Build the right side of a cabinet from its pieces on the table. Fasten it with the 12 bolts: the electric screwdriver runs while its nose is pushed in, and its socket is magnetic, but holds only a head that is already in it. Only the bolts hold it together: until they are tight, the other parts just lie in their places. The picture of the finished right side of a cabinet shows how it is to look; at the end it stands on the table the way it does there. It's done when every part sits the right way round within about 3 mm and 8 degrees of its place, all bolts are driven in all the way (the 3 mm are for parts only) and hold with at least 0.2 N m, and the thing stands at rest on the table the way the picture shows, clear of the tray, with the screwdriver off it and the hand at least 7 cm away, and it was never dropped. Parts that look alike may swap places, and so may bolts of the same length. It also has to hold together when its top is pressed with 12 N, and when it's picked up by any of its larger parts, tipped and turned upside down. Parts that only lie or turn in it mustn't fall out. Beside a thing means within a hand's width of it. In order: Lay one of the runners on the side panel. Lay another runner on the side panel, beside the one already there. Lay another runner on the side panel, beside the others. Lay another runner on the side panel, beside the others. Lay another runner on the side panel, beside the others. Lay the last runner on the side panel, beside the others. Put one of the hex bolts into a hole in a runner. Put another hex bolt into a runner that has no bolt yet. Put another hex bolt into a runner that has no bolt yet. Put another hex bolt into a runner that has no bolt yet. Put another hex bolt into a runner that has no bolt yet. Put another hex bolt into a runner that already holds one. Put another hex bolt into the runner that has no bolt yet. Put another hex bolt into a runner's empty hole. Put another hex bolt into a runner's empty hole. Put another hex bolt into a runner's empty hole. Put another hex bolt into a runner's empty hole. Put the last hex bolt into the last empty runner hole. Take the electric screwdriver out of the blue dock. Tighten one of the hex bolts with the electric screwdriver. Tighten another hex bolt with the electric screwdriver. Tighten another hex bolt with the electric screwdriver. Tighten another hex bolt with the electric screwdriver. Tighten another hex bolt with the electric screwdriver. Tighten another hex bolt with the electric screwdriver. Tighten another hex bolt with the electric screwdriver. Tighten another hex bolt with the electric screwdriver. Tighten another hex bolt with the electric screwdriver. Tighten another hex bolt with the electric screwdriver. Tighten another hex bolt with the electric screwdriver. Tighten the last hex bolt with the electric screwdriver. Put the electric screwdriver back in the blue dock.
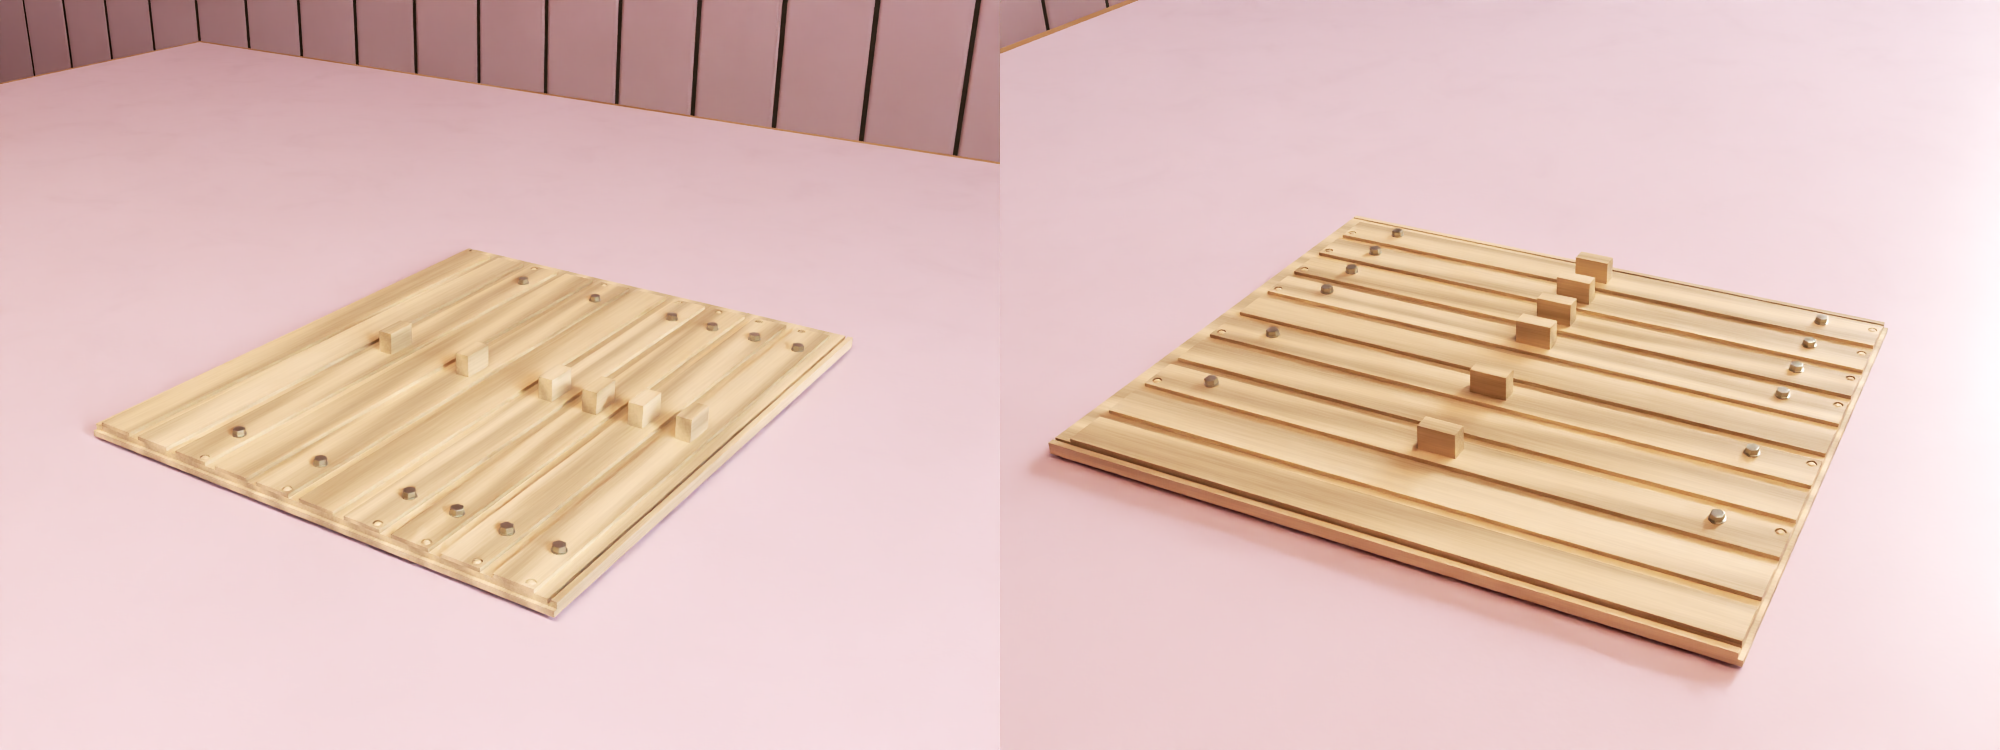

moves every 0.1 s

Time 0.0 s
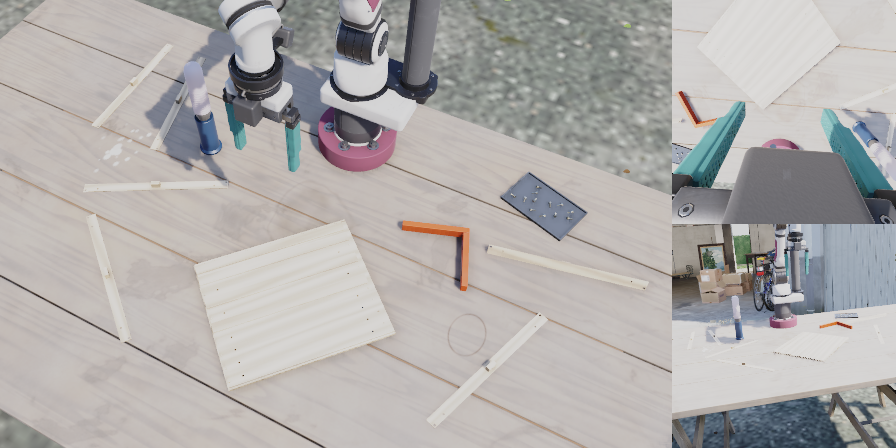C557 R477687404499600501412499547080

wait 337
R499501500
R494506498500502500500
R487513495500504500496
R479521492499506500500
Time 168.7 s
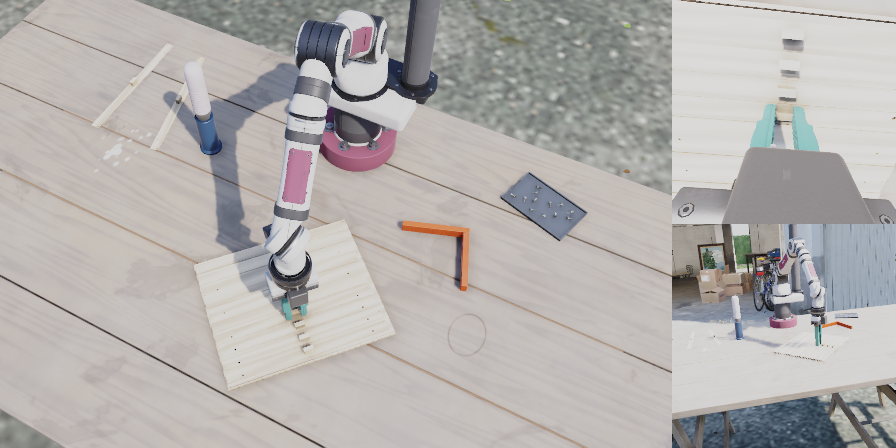C557 R484769380499600501406499467017

hold
hold
hold
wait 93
R500499500
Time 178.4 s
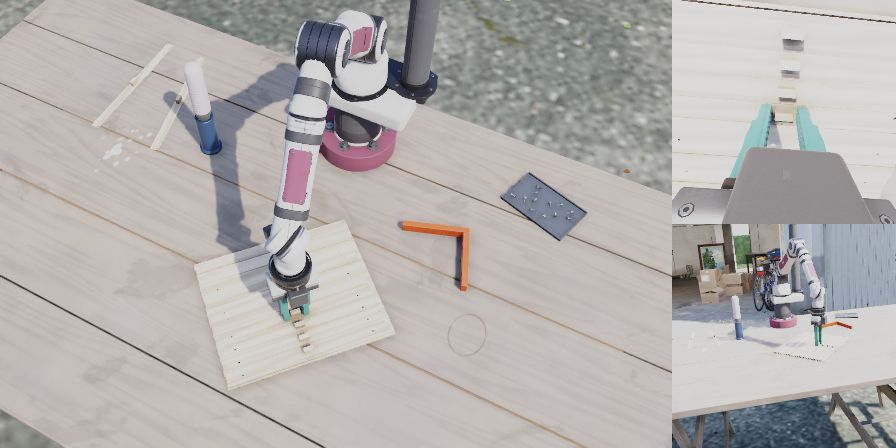C557 R484769380499600501406499467026

R500493500
R498485501
R489480503500501500500
R479479507500502500500
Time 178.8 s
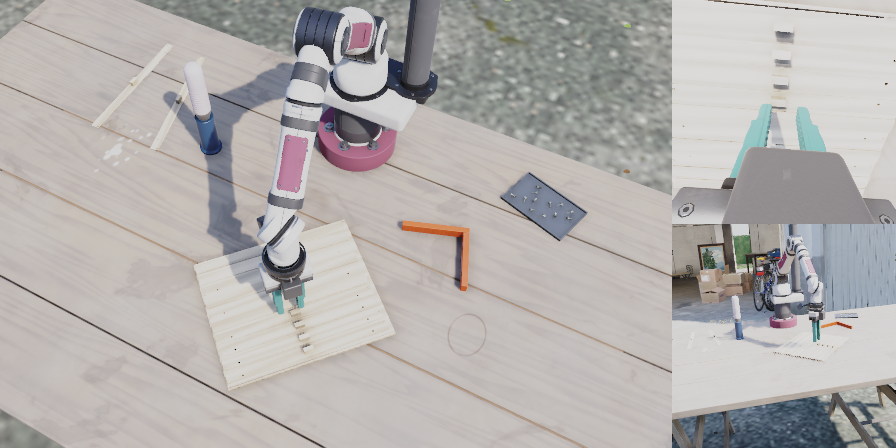C557 R482763380499600501405499468026

R468483512500503500500
R459488517501505500503
R456493521501505500500
R455498523500505500500
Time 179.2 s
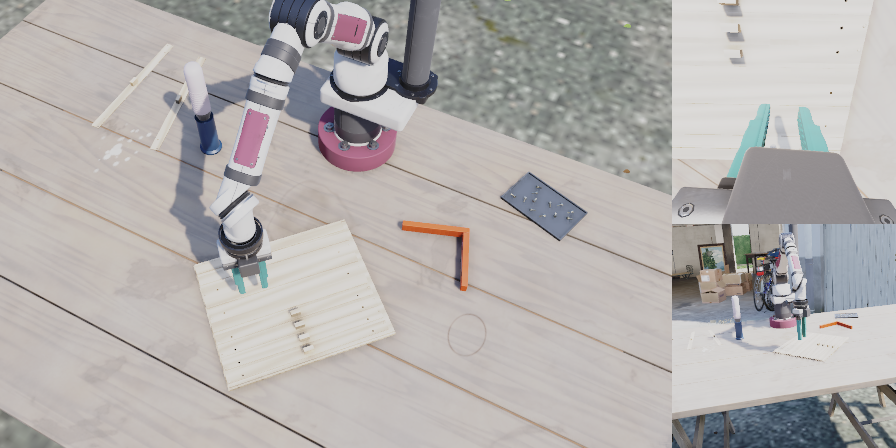C557 R463757389500600501403500475029

R456500525500505501495
R458501528501505501494
R459501531501505501500
R460500532500505501500
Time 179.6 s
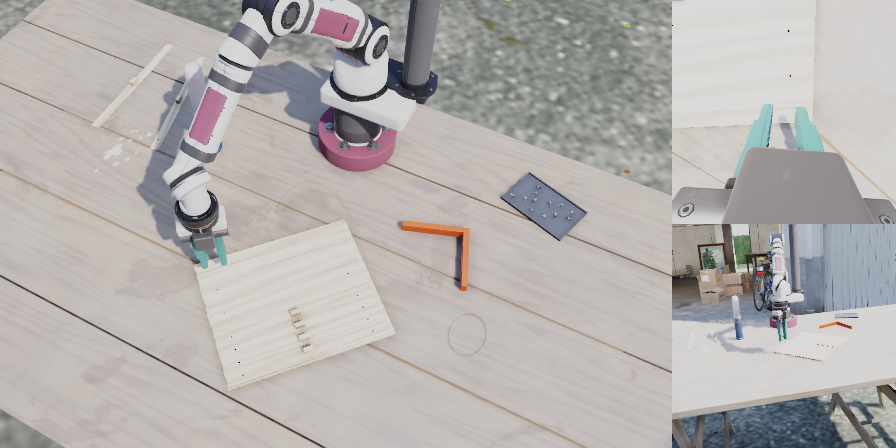C557 R446758400500600501402500481023

R462499534500505501500
R464499535501505501500
R466500538501505501500
R469501541501505501497
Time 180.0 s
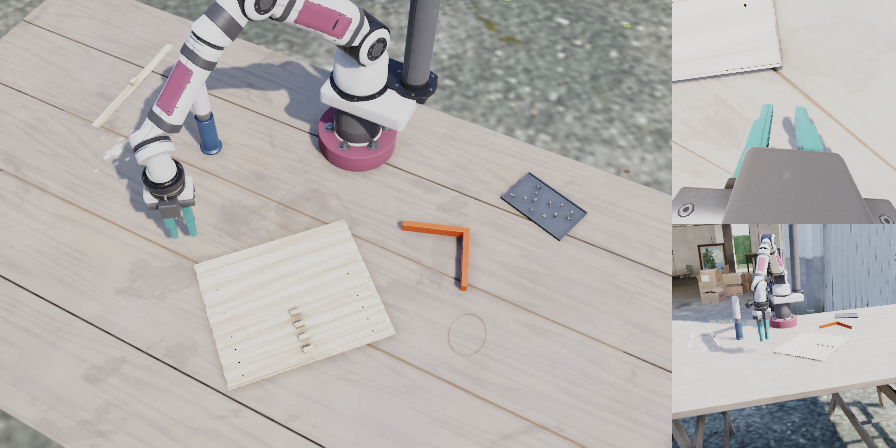C557 R429757418500600500401500490023

R471501542501505501507
R472501543501505501500
R473501544501505501500
R475501545501505500500
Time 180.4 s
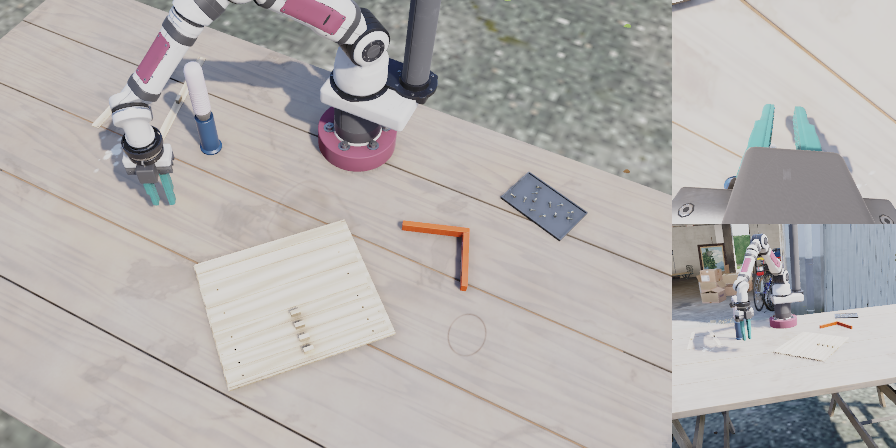C557 R417757437500600500400500497020

R478501547501505500500
R481501548501505501500
R484501549501505501503
R486502549501505501500
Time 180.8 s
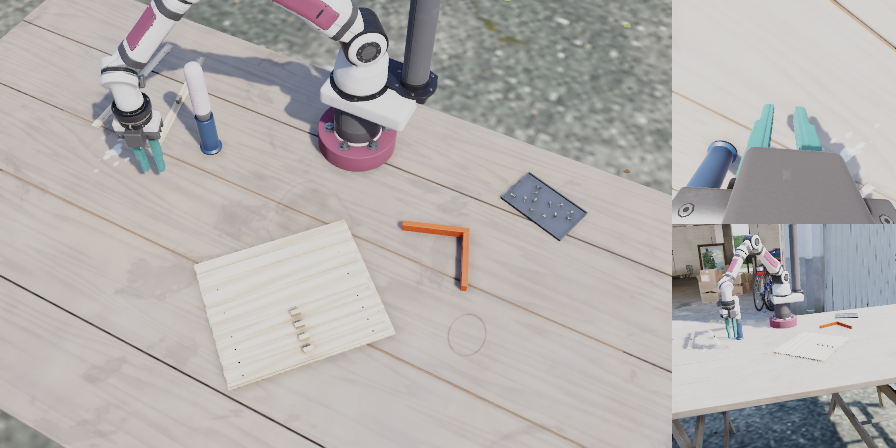C557 R410758458500600500400500505023

R489501549501505500500
R492500549501505500495
R495500551502505501500
R498500551502505501500
